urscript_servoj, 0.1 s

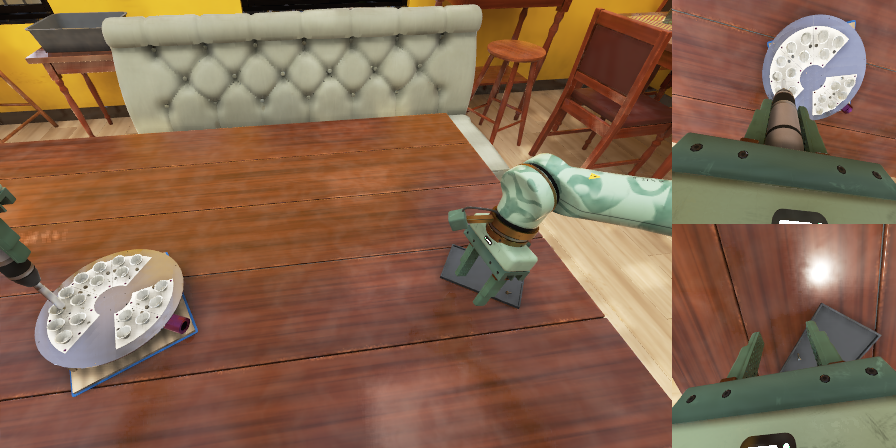R joints 87 60 -97 99 -111 83 -80, 472 -298 809, -9 19 -98, 100 6 -8, 56. L joints 91 63 -74 91 126 -120 -112, 522 403 953, 1 0 -100, 0 -100 0, 32. Torso joints 266. Base. Head -8 46. Camera 176 -11 1302, 69 -10 -72, -14 -99 0
servoj([1.5270, 1.0406, -1.6876, 1.7214, -1.9367, 1.4557, -1.3946]) # right
rq_move(125) # right
servoj([1.5865, 1.0999, -1.2849, 1.5906, 2.2028, -2.0961, -1.9495]) # left
rq_move(180) # left
set_torso([0.266])
set_base([0.000, 0.000, 0.0000])
set_head([-0.1399, 0.7961])

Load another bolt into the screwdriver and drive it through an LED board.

servoj([1.5665, 1.1105, -1.7382, 1.7465, -2.0807, 1.4960, -1.3625]) # right
servoj([1.5891, 1.0993, -1.2854, 1.5917, 2.2059, -2.0996, -1.9470]) # left
rq_move(203) # left
set_base([0.000, 0.000, -0.0001])
